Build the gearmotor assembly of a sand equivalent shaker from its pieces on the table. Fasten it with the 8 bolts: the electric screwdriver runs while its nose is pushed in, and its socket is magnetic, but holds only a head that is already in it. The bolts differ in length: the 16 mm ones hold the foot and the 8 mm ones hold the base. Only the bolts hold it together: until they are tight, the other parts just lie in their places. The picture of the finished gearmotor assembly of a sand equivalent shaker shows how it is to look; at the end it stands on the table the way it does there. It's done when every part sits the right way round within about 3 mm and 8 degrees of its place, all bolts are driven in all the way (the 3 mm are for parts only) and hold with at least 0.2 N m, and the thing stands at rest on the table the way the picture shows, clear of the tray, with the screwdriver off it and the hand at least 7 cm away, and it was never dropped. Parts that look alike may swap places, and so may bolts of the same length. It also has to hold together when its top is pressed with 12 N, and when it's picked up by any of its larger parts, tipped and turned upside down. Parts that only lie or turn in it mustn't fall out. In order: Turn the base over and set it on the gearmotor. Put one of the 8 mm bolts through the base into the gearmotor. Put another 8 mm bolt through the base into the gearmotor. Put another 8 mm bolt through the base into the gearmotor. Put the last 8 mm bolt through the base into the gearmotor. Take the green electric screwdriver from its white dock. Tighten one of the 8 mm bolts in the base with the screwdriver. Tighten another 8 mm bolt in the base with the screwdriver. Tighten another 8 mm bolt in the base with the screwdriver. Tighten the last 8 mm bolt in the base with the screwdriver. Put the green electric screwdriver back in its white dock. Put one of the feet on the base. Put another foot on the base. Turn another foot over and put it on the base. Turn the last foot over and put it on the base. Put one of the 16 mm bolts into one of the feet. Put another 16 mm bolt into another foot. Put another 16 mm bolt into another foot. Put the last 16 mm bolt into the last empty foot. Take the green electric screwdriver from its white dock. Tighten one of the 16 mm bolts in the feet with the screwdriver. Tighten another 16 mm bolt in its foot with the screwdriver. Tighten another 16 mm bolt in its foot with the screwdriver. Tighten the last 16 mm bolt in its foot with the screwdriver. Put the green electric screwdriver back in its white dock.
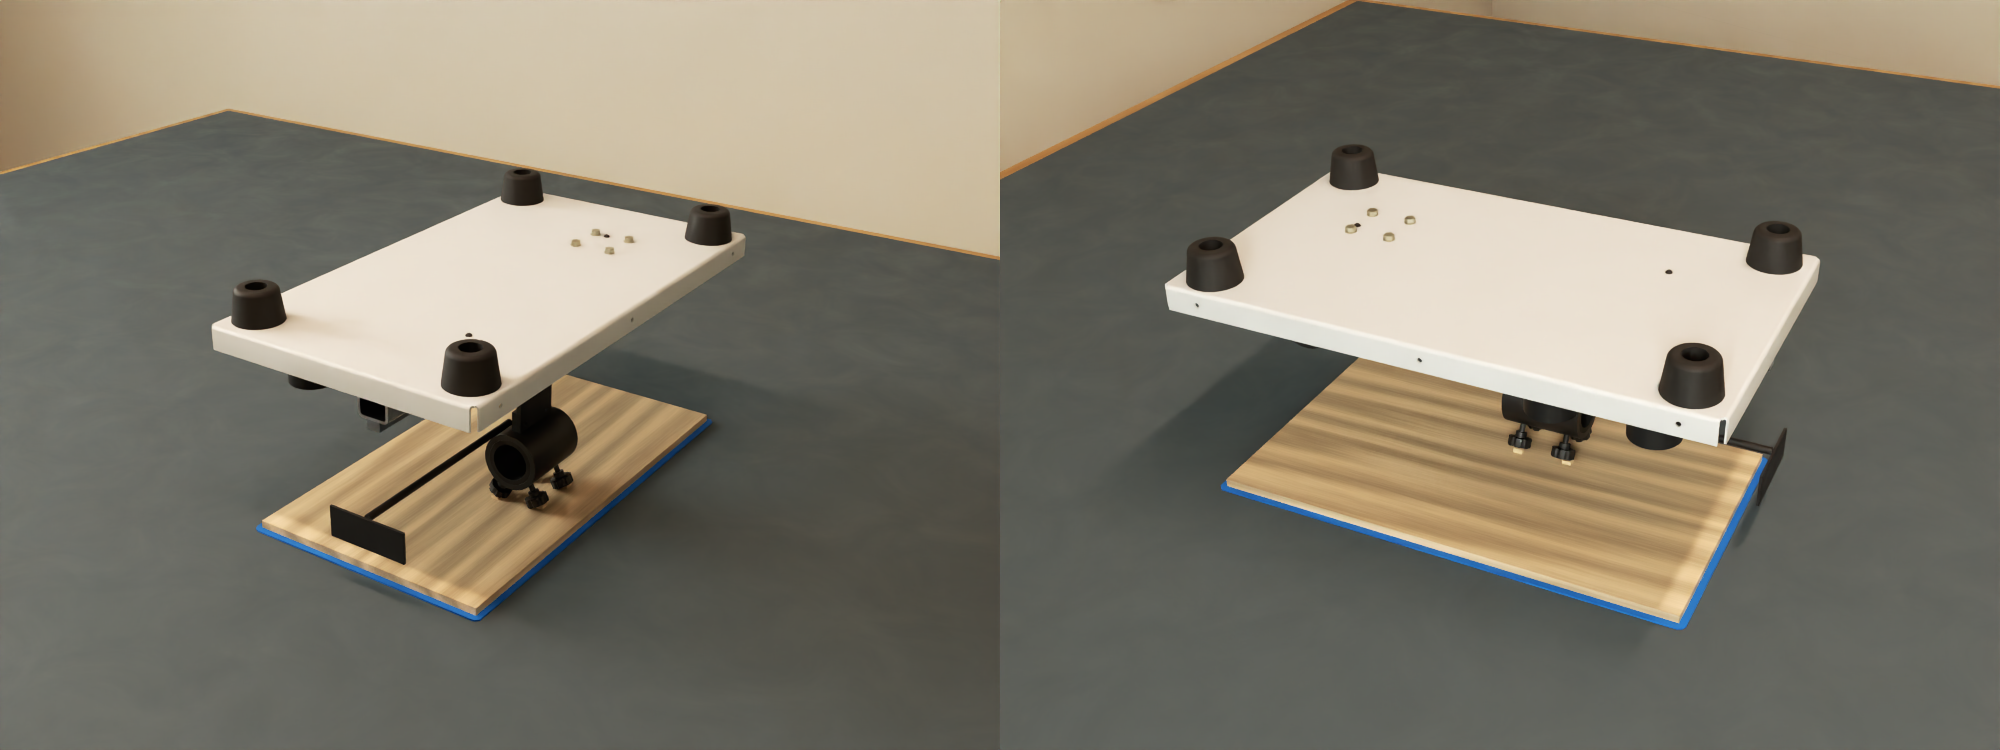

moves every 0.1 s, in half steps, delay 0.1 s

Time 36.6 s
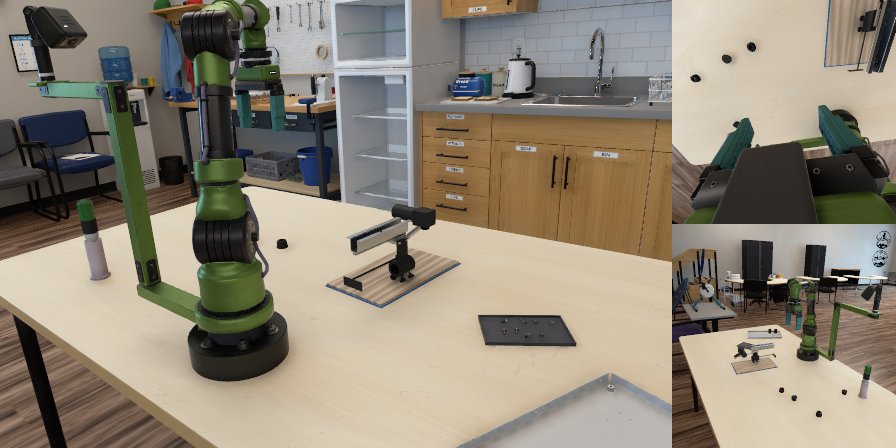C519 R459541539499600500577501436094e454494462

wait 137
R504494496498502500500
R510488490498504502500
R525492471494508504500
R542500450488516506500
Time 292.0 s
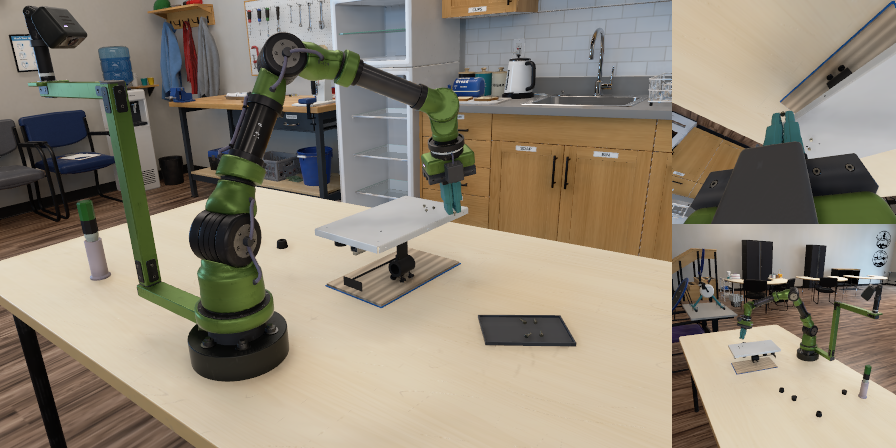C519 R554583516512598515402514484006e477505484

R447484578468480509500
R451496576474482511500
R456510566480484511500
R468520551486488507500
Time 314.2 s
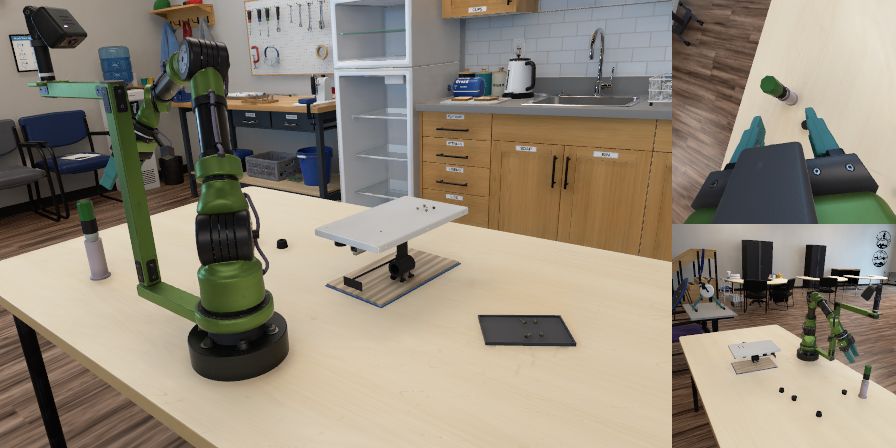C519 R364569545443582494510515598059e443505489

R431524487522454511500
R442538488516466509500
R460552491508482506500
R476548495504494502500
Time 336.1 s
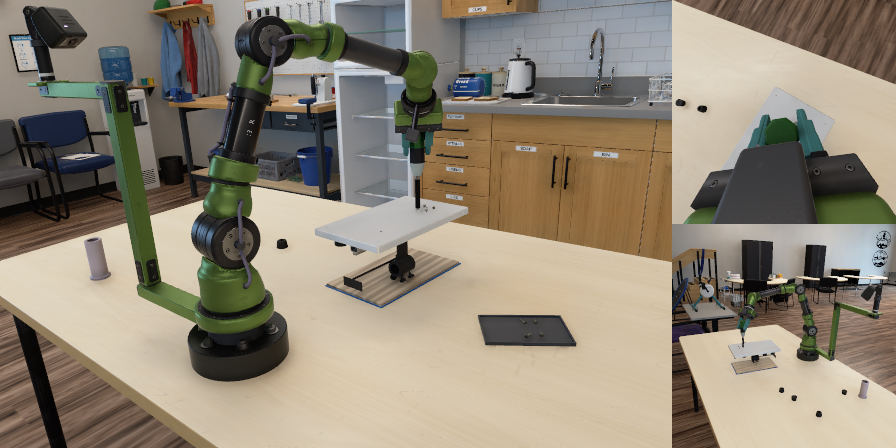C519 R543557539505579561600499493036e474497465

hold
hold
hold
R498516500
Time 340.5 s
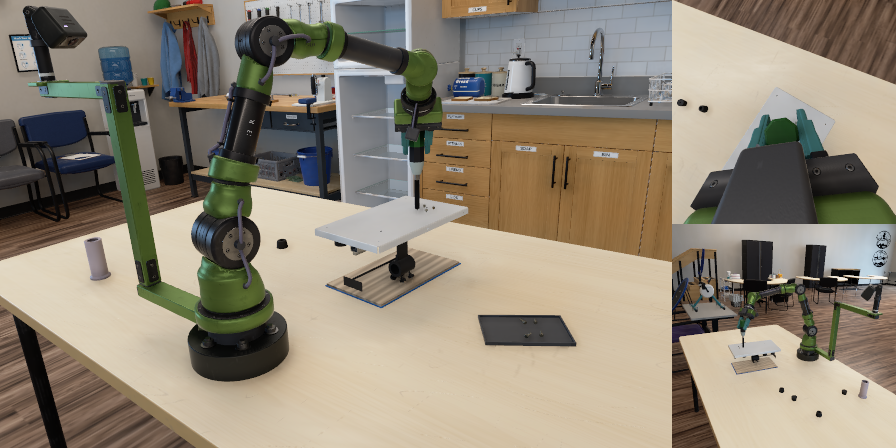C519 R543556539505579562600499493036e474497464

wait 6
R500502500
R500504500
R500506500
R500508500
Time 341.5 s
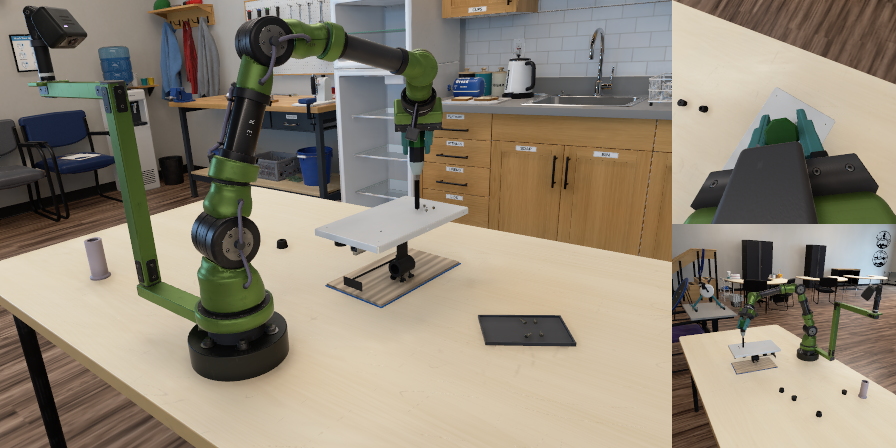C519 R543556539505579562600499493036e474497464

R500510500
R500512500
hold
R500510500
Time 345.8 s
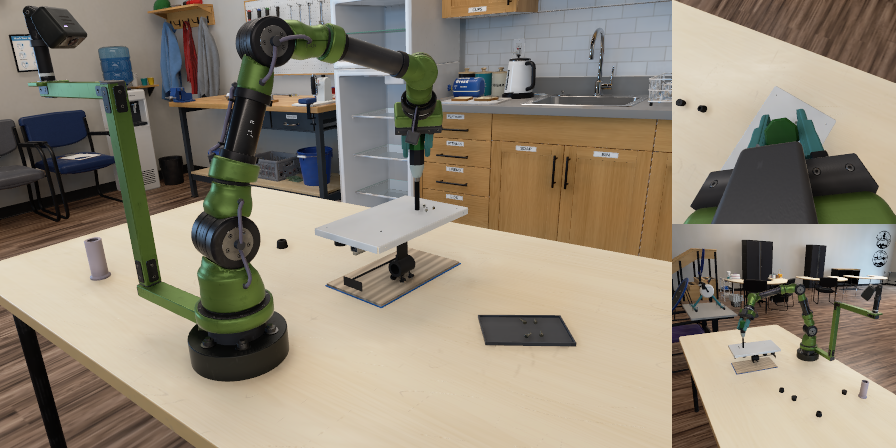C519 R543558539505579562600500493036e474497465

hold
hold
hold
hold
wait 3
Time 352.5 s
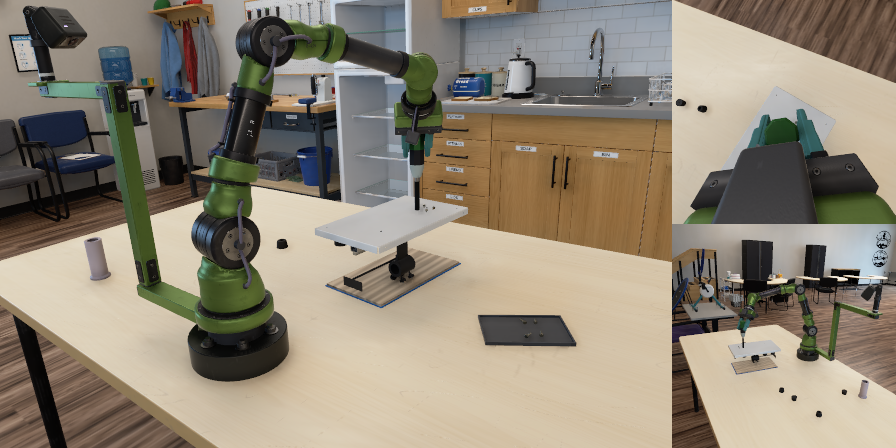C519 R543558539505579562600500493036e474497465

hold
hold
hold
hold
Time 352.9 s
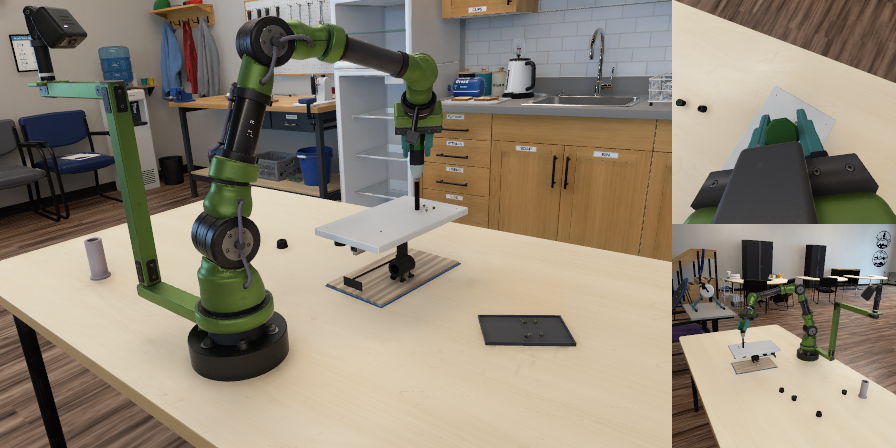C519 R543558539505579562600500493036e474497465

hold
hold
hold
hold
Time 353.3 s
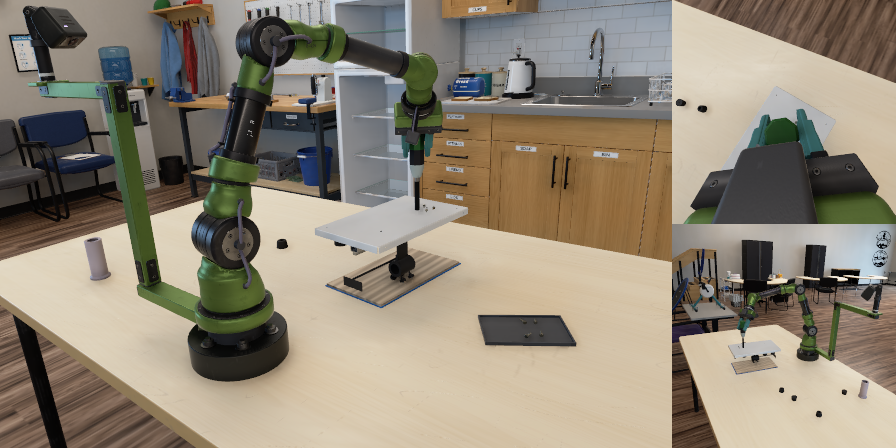C519 R543558539505579562600500493036e474497465

hold
hold
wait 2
R500506500
R500494500
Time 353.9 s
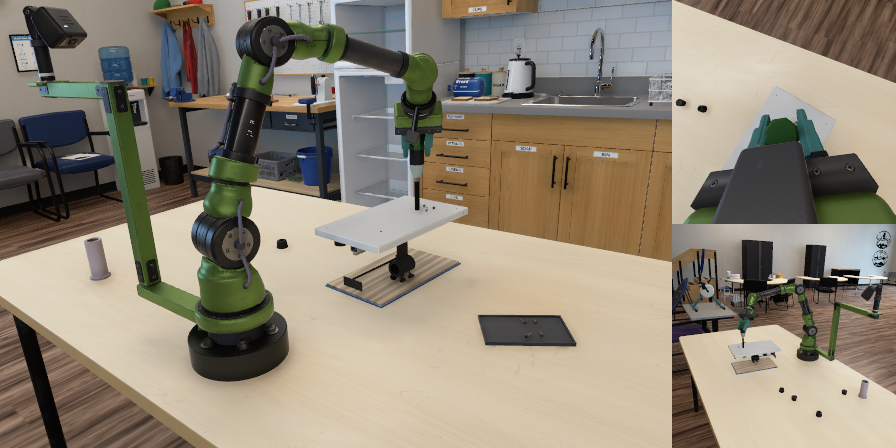C519 R543558539505579562600500493036e474497465

R504478502
R512466512
R521460519500500500500
R521484521
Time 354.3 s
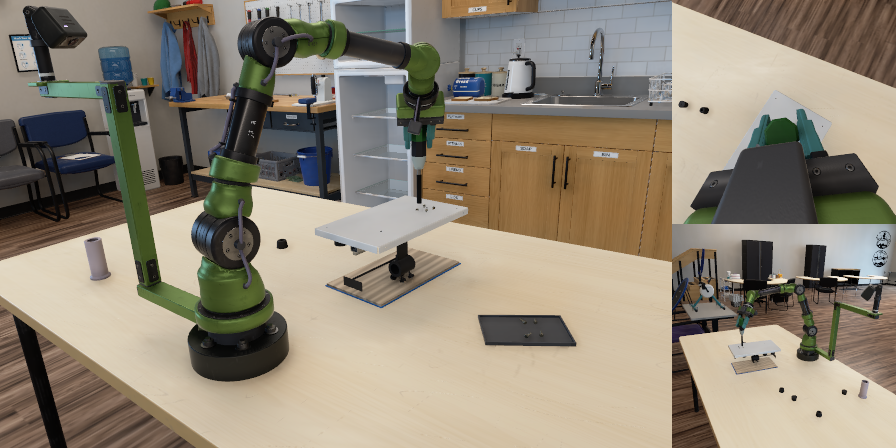C519 R546552542505579561600500493036e476498466

R517504515
R508512508
R502510502
hold
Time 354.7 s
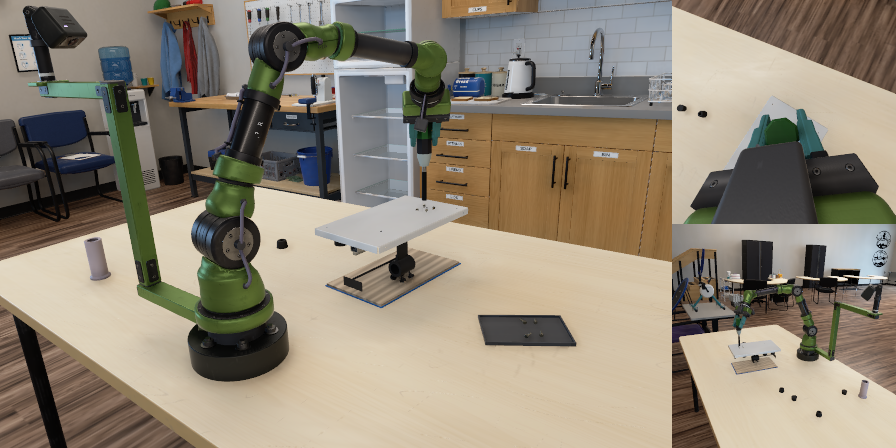C519 R548554544505579561600500493036e479499468

hold
R500500500
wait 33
R502500498
R502502498
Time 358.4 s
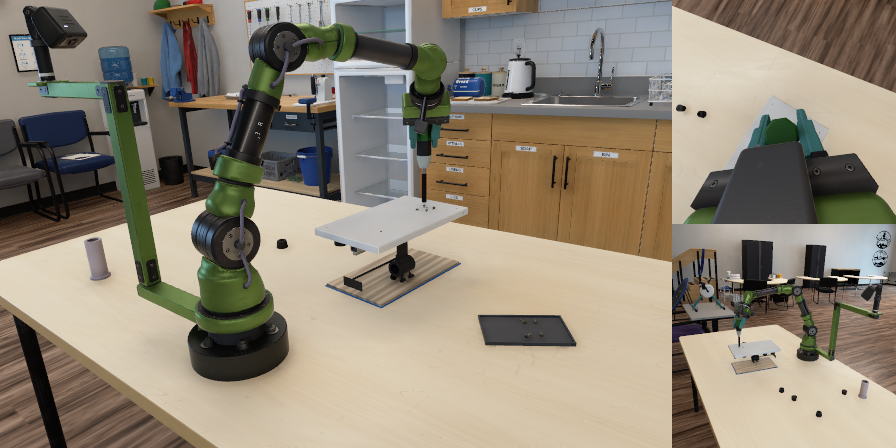C519 R548554544505579561600500493036e479499468

R502504498
R500504500
R500504500
R500504500
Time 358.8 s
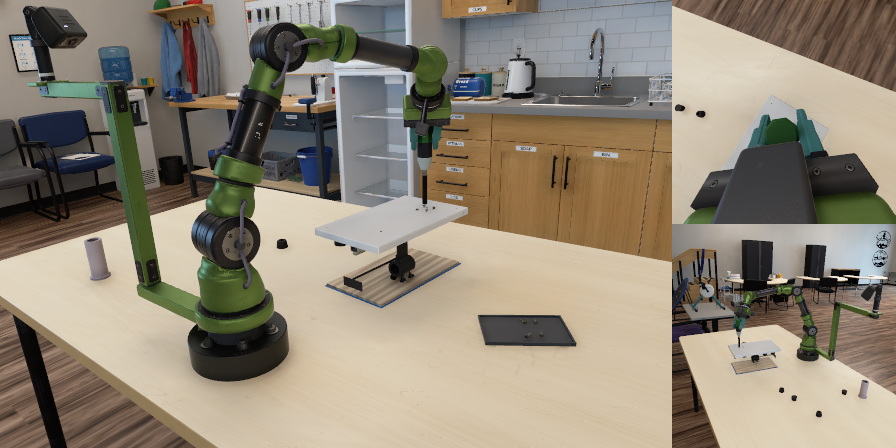C519 R548555544505579561600500493036e479500468

R498502500
hold
hold
R498498502
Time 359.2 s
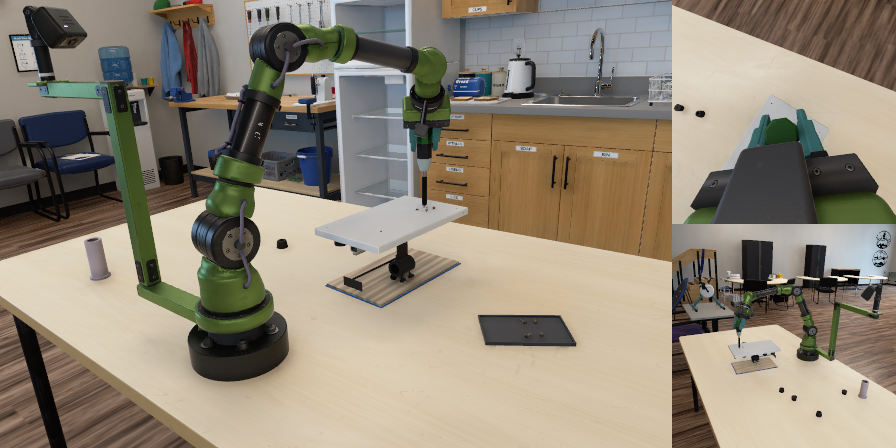C519 R548556544505579561600500493036e479500468

hold
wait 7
R500500498
hold
R500502500
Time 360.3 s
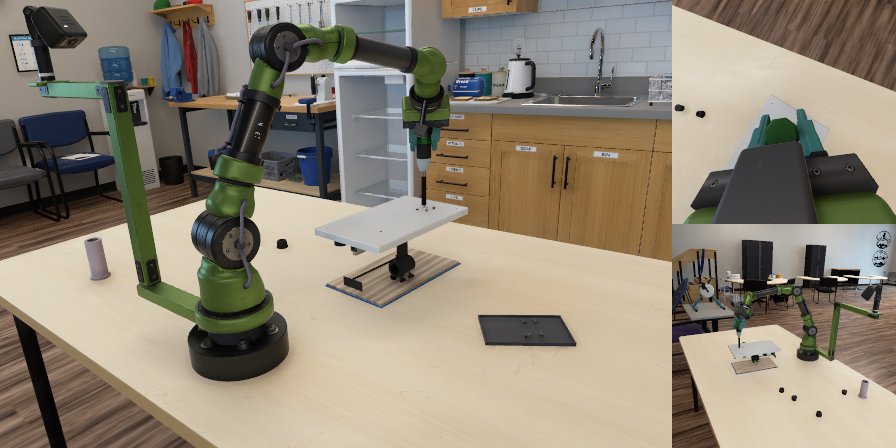C519 R548556544505579561600500493036e479499468

R500504500
R500506500
R500506500
R500506500
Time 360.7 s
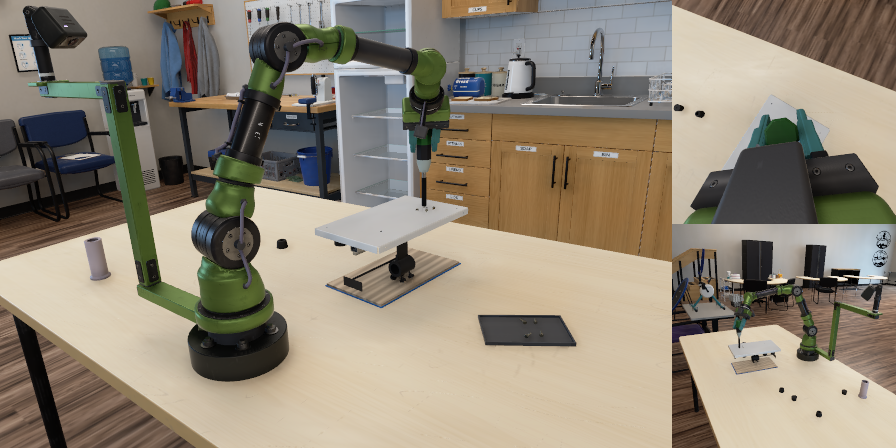C519 R548556544505579561600500493036e479500468

R500508500
R500510500
R500512500
hold
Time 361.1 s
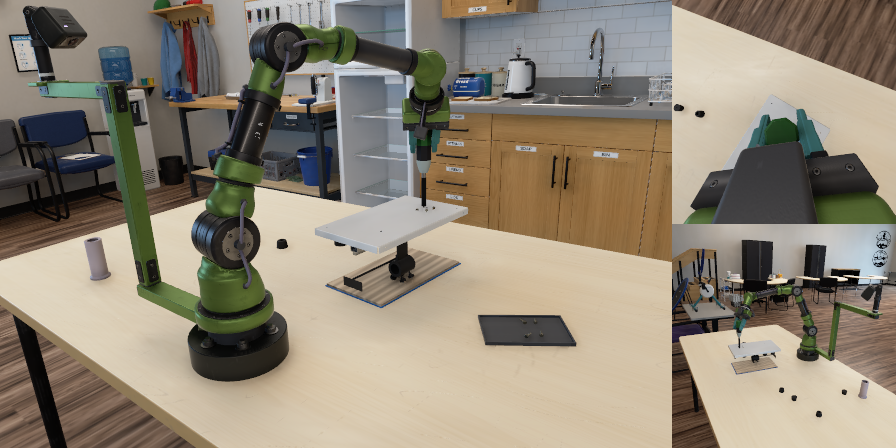C519 R548557544505579561600500493036e479500468

hold
R500510500
hold
hold
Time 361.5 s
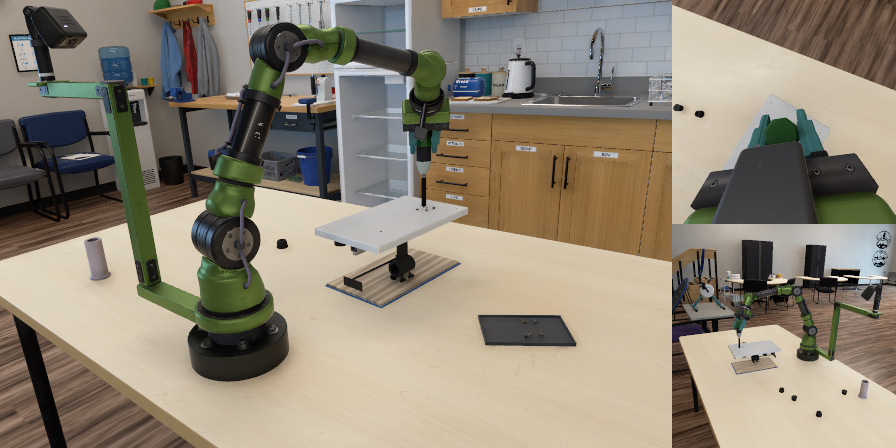C519 R548557544505579562600500493036e479500468

hold
hold
hold
R500510500
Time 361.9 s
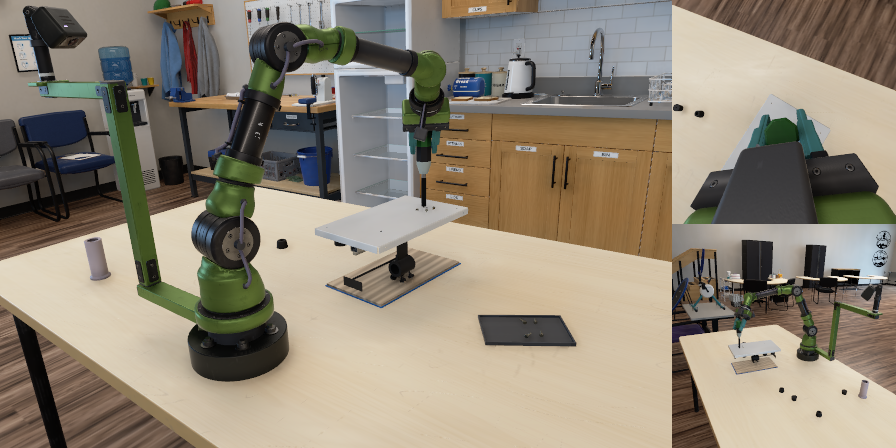C519 R548557544505579562600500493036e479500468

hold
hold
hold
R500510500
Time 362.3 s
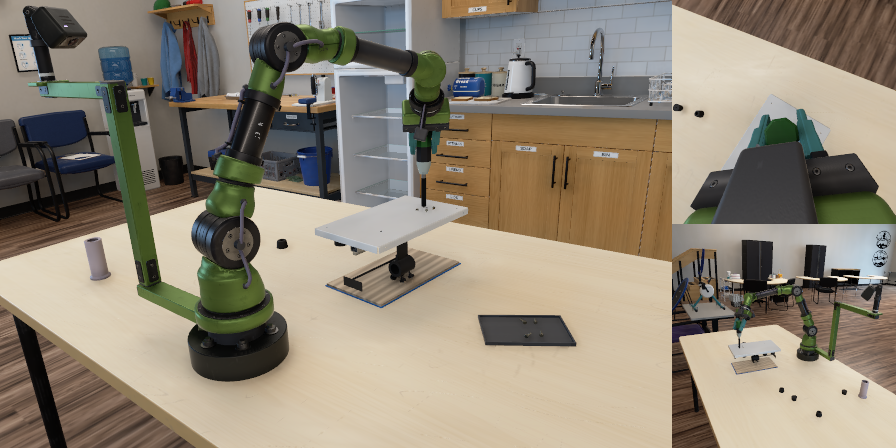C519 R548557544505579562600500493036e479500468

hold
hold
hold
hold
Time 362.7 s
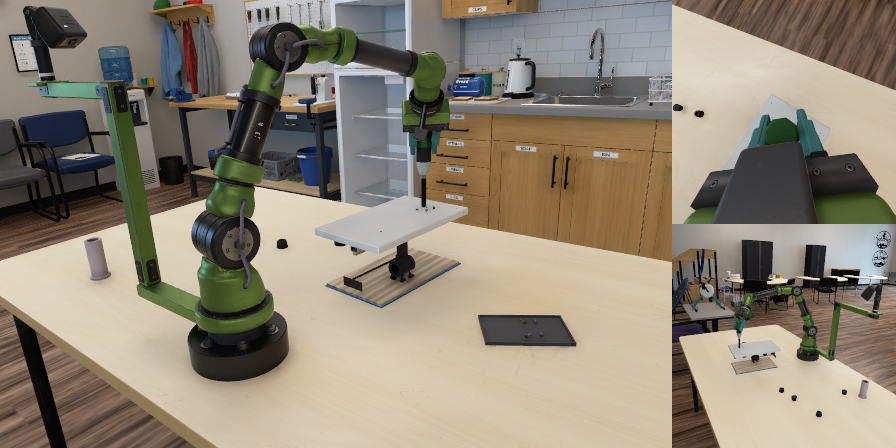C519 R548558544505579562600500493036e479500468

R500510500
hold
hold
hold
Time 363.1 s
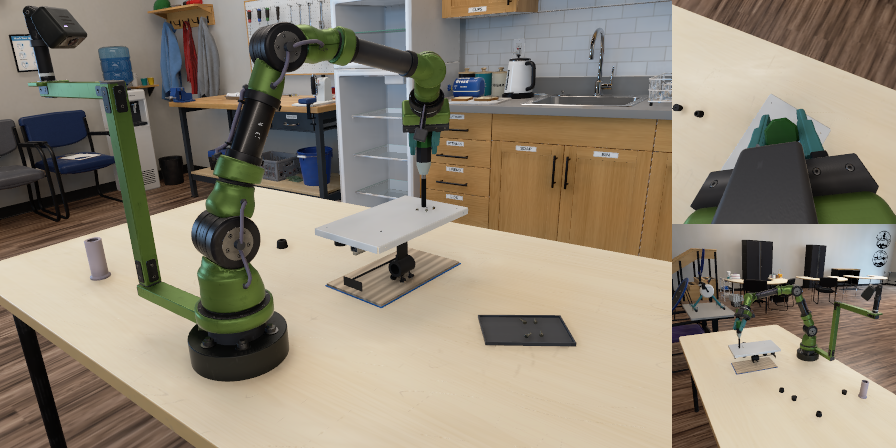C519 R548558544505579562600500493036e479500468

R502510500
hold
hold
hold
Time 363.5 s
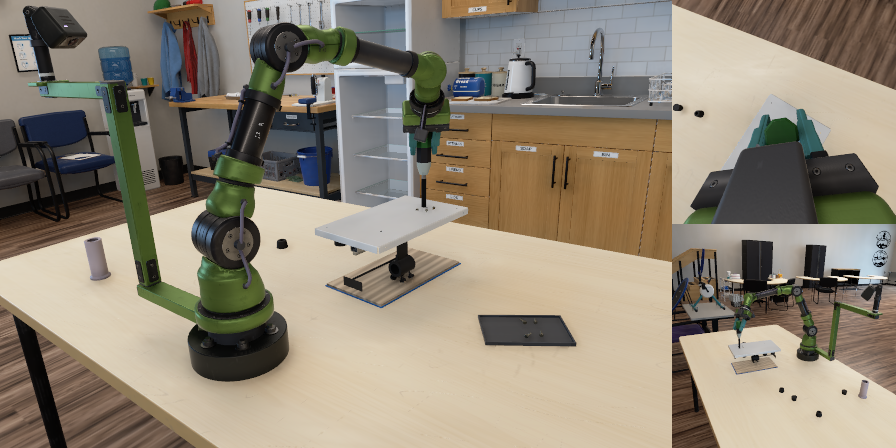C519 R548558544504579562600500493036e479500468

R500510500
hold
hold
hold
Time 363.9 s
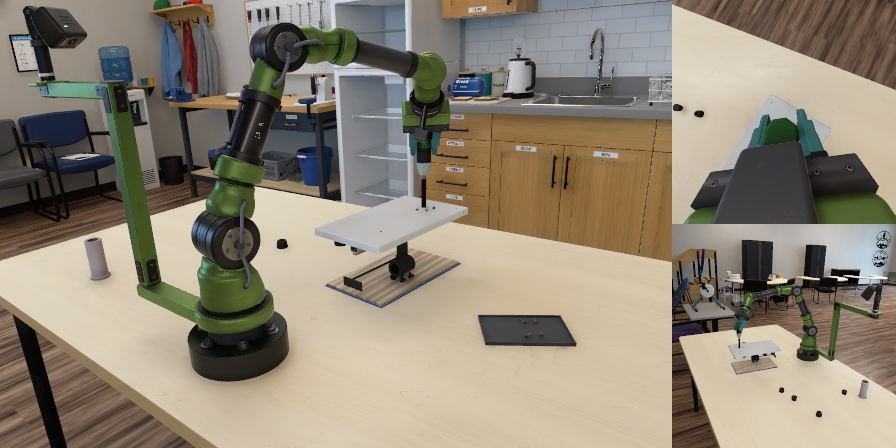C519 R548558544505579562600500493036e479500468

hold
hold
hold
hold
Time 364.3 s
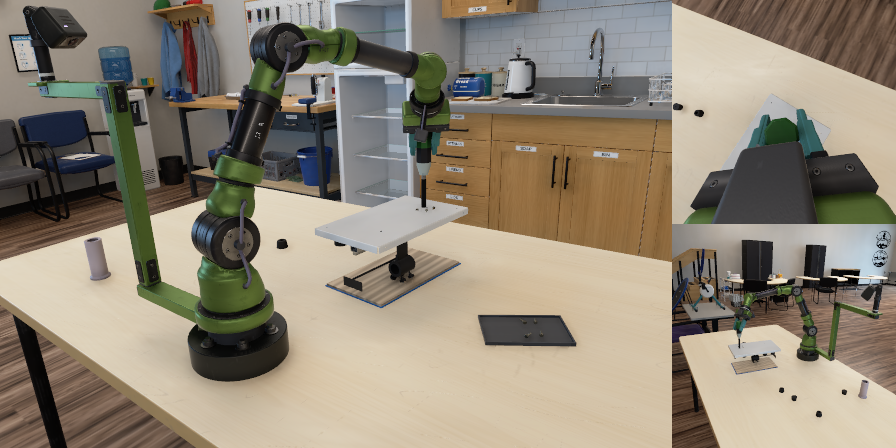C519 R548558544505579562600500493036e479500468

hold
hold
hold
hold
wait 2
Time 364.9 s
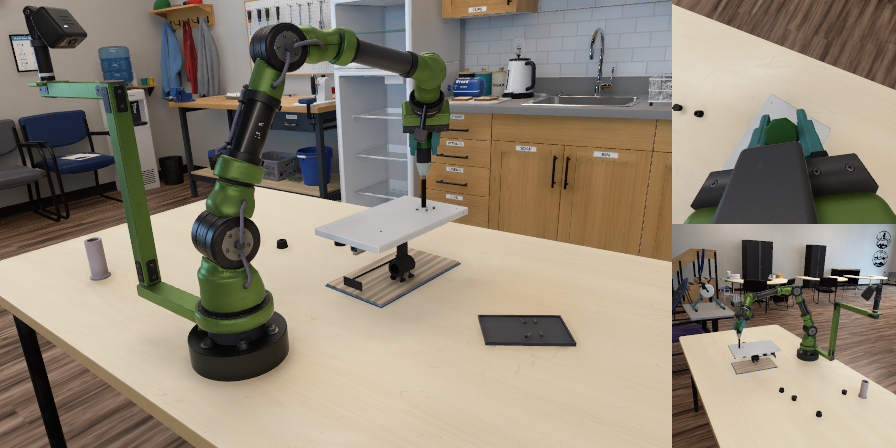C519 R548558544505579562600500493036e479500468

hold
hold
hold
hold
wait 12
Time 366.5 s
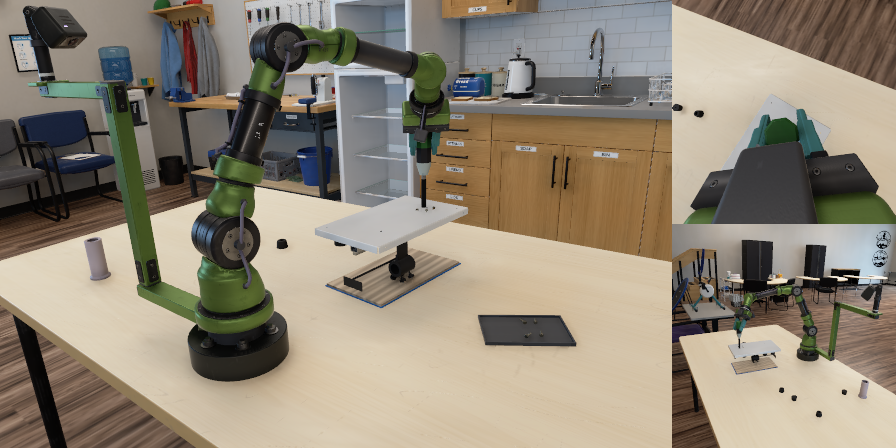C519 R548558544505579562600500493036e479500468

hold
hold
hold
hold
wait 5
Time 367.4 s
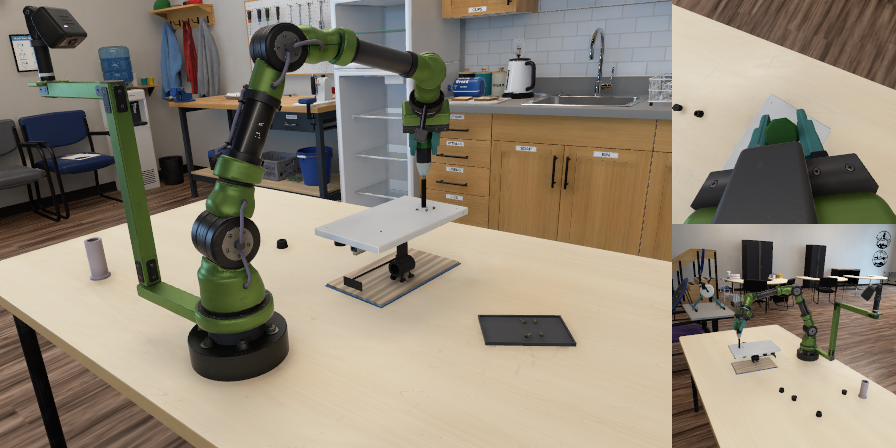C519 R548558544505579562600500493036e479500468

hold
hold
hold
hold
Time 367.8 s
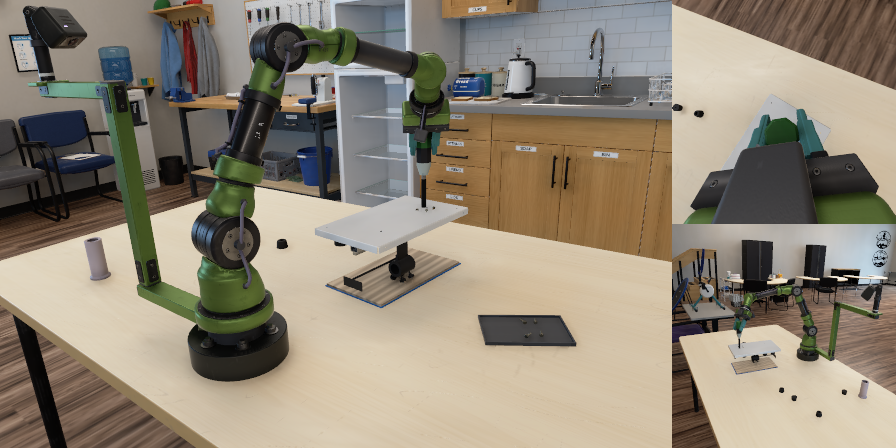C519 R548558544505579562600500493036e479500468

hold
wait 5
R500504500
R500492500
R504476496
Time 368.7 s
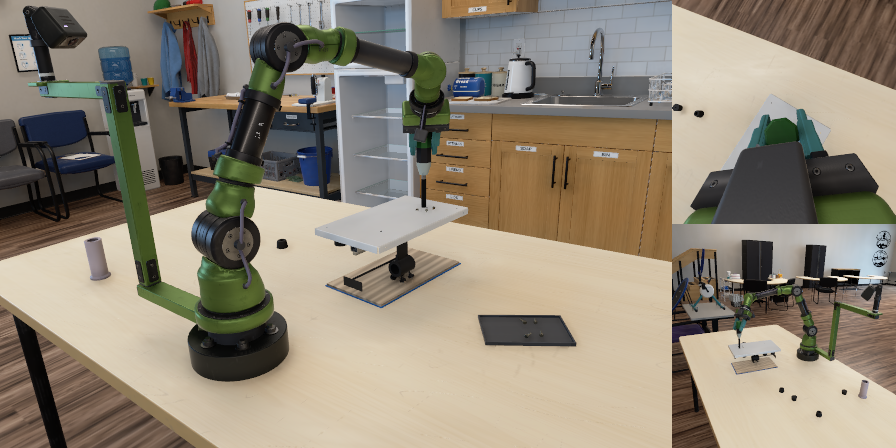C519 R548557544505579562600500493036e479500468

R513462485
R519464477
R517488481
R513506485
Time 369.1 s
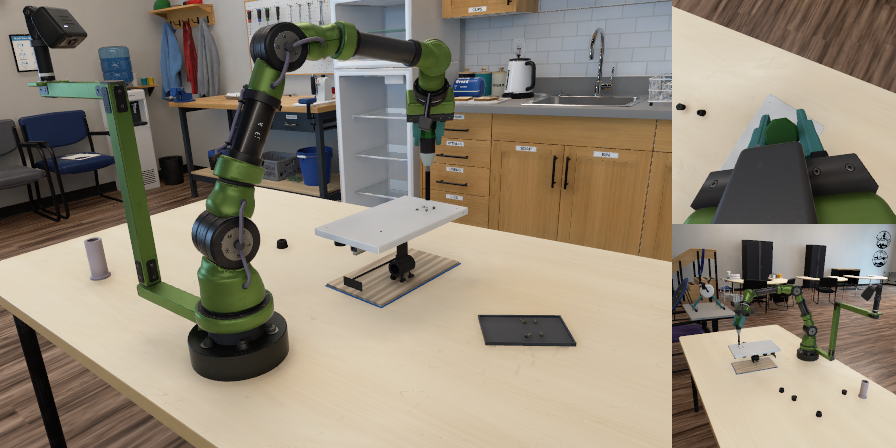C519 R550552541505579561600500493036e480500467

R508512492
R504510498
hold
R500500500
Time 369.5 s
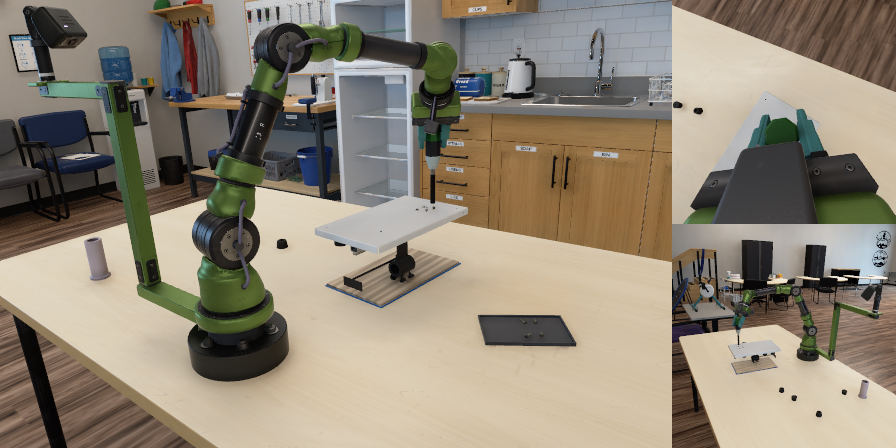C519 R552554539505579561600500493036e481500467

hold
hold
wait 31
R502502498
R504504498
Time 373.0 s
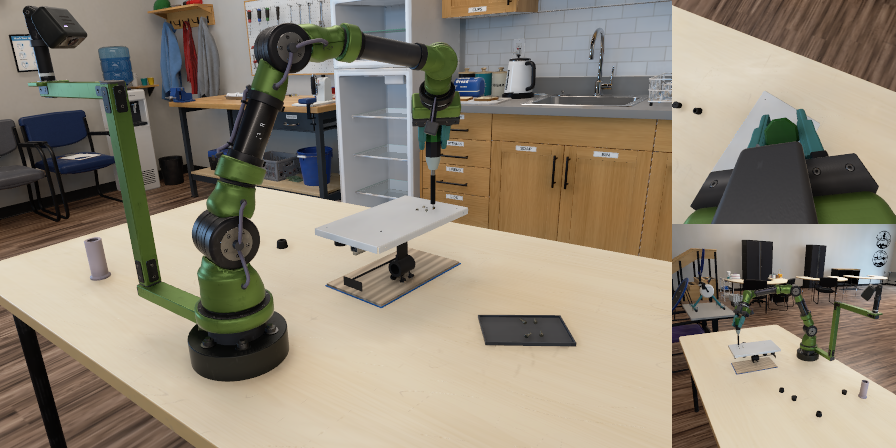C519 R552554539505579561600500493036e481500467

R502504498
R500504498
R500504500
R500502500
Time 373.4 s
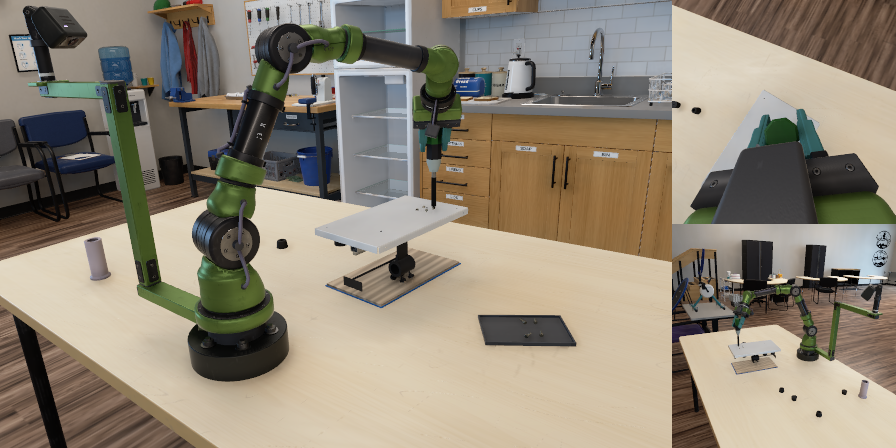C519 R553556539505579561600500493036e481500467

R498500502
hold
R498498502
hold
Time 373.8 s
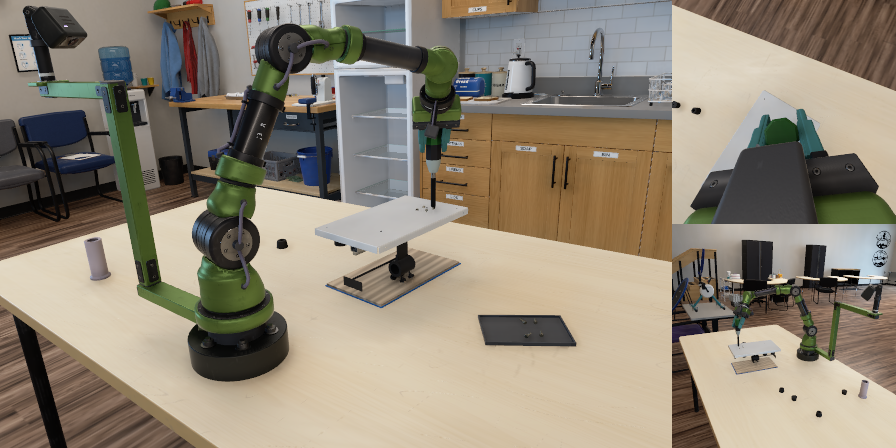C519 R552556539505579561600500493036e481500467

hold
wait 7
R498500498
R496502496502500498500
hold
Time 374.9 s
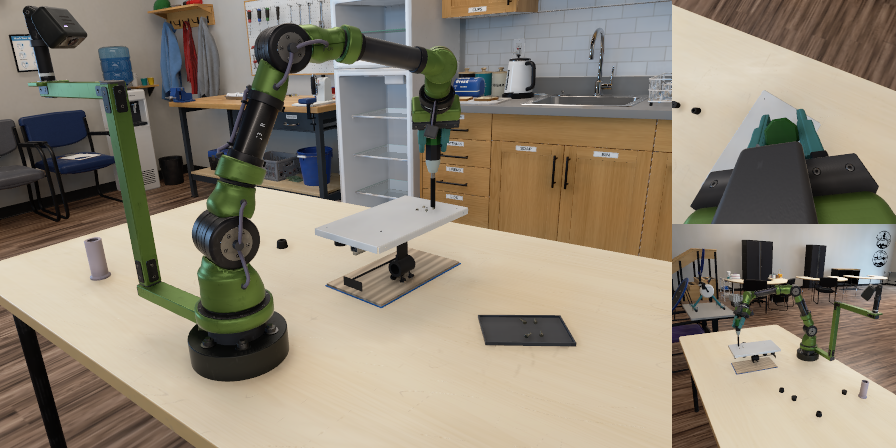C519 R552556539506578562600498493036e480500467

R498504500
R500506500
R498508502
R500510502
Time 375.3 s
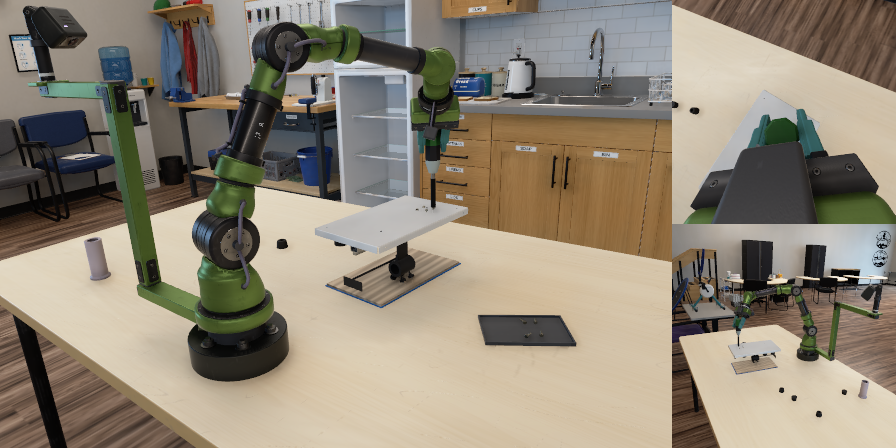C519 R552556539506578562600498493036e480500467

R500512502
R500512502
R498514502
hold
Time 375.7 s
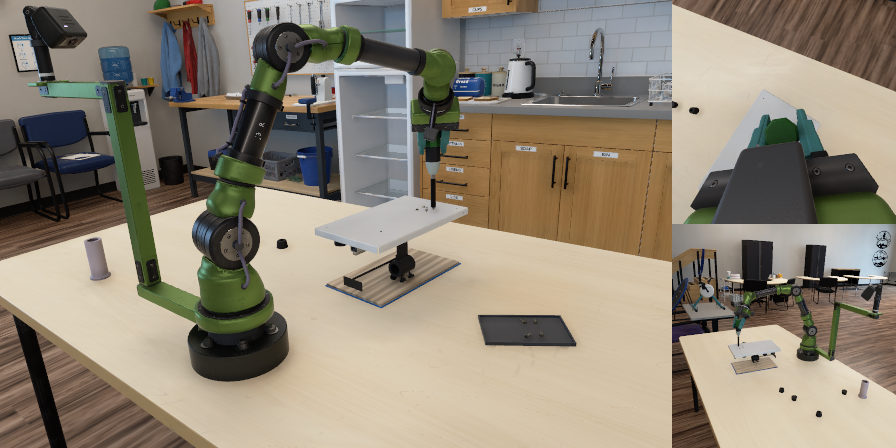C519 R552557539506578562600498493036e480500467

hold
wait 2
R500512500
hold
hold
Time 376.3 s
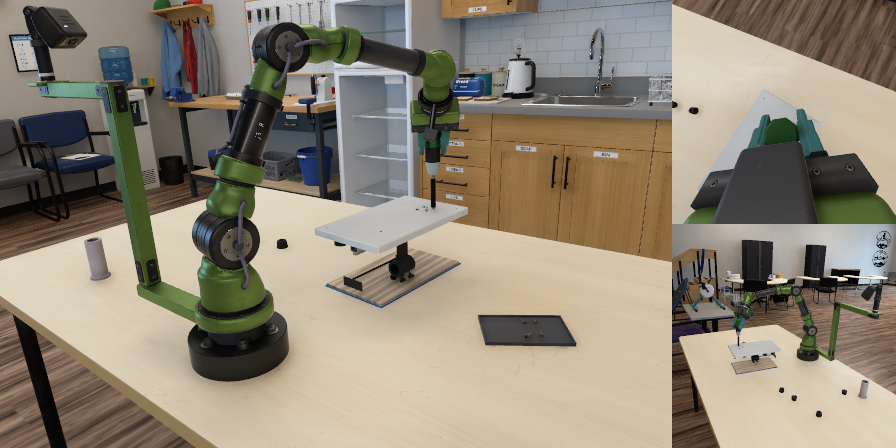C519 R552557539506578562600498493036e480500467

R498512502
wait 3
R500514502
hold
hold
R498514500
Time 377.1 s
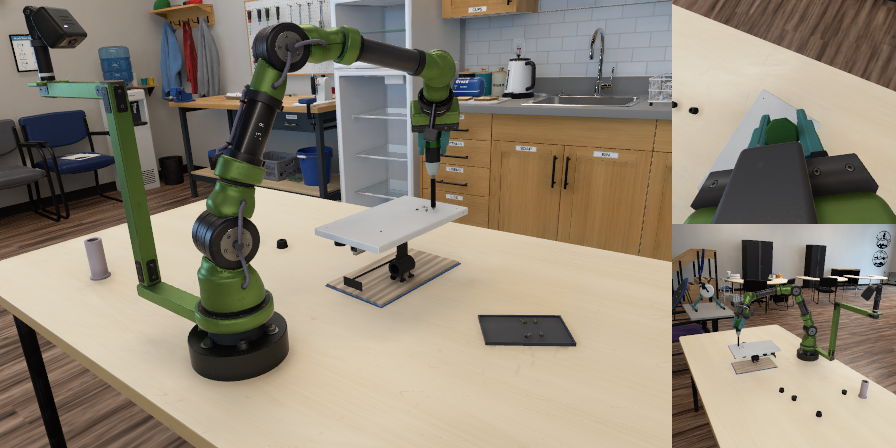C519 R552557539506578562600498493036e480500467

hold
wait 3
R500516502
hold
hold
